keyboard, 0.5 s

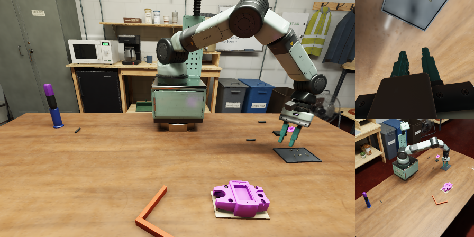R 425 341 577, -22 96 -20, 70 1 -71, 26. Camera 1187, 1 41 91, 100 -3 0

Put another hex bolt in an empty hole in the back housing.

> d84 f24 w15 i11 q37 l5
